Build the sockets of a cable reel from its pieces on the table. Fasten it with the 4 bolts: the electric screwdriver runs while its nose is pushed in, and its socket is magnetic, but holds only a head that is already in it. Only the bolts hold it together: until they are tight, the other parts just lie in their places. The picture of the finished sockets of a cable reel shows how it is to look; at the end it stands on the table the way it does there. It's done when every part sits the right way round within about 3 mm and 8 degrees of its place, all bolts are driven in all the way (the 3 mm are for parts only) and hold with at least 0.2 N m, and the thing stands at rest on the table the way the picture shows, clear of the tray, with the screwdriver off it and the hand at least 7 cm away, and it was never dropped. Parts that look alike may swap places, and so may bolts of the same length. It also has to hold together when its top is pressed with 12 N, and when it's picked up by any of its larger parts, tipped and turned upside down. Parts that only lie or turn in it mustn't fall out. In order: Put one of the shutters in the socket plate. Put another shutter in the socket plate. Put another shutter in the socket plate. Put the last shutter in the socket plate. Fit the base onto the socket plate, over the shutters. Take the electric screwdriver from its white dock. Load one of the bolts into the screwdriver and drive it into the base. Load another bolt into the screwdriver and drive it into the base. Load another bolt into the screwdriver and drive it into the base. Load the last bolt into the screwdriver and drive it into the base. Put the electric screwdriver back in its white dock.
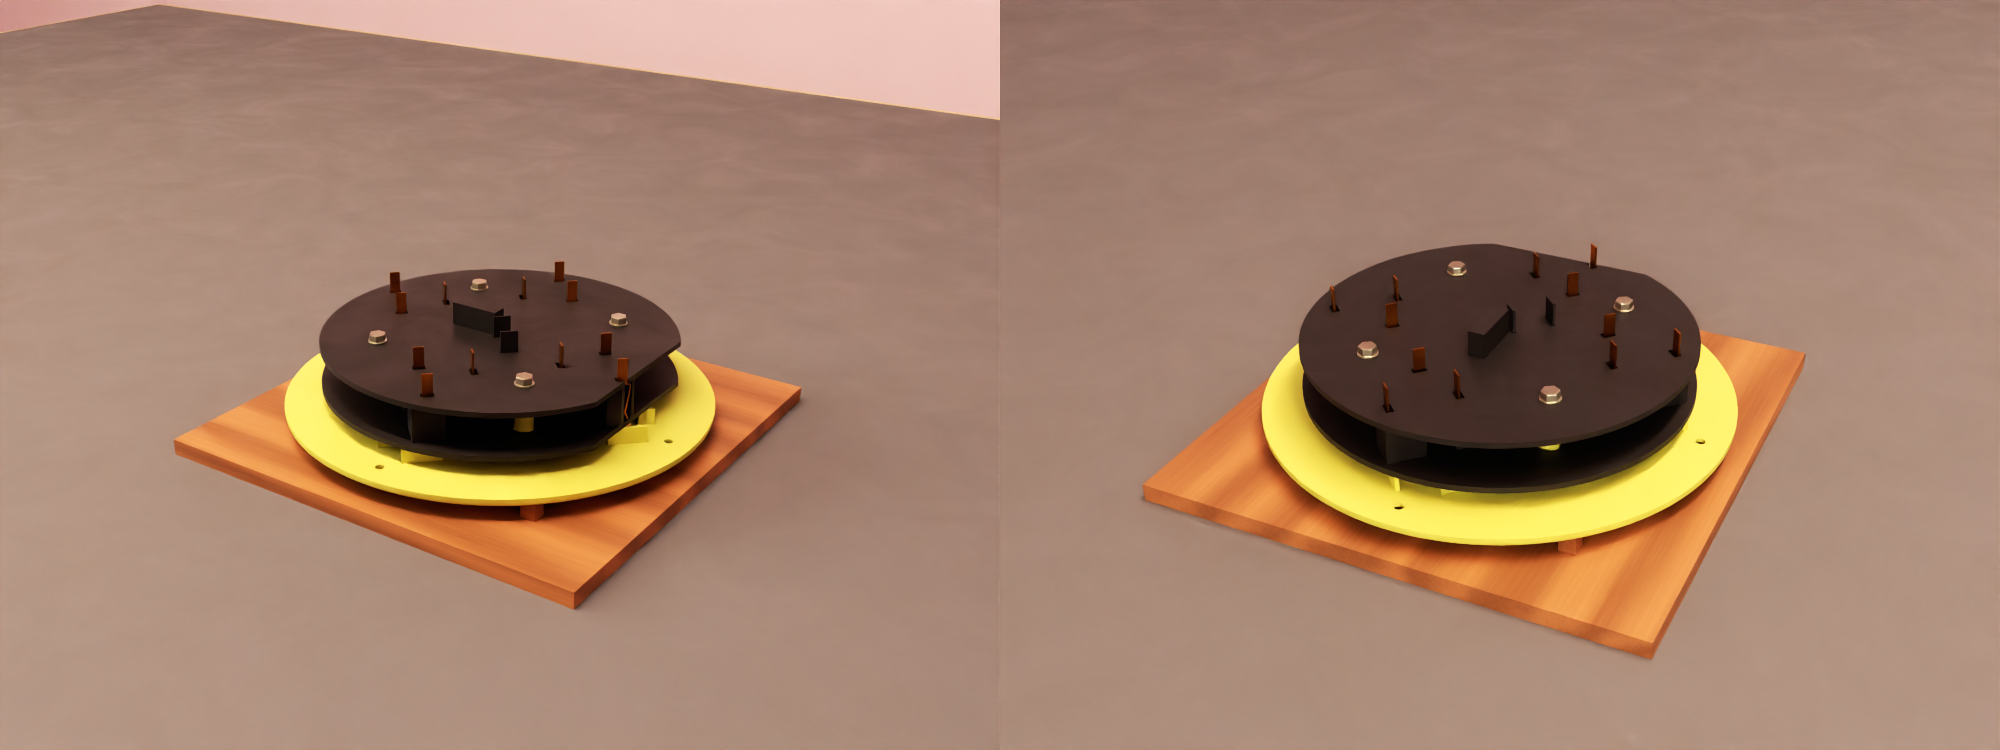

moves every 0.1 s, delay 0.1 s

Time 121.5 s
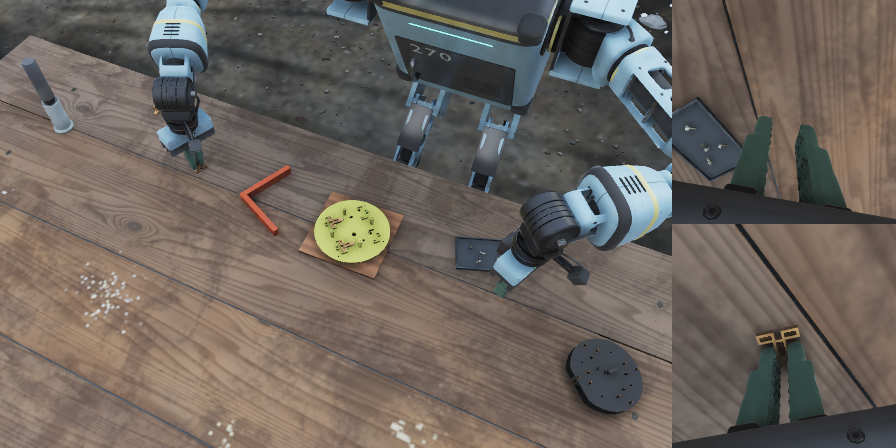C555 R409768481501600500423501437008e419687553 L568745383490599503427495432020e646691410

L525502482502482501500
L525502482502482501500
L524503482502482500500
L524502481502482500500
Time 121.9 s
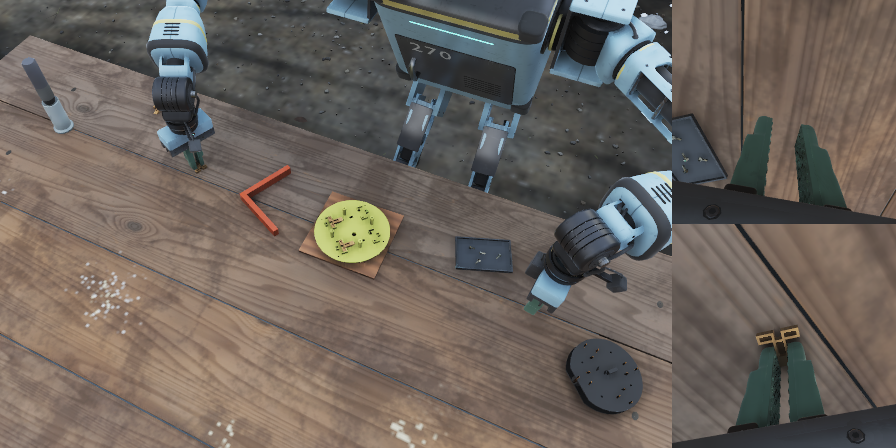C555 R409768481501600500423500437008e419687553 L580746375488599503449497414020e653691413

L525502481503481500500
L525501482503481500500
L525501482502482500500
L525502481502482500500
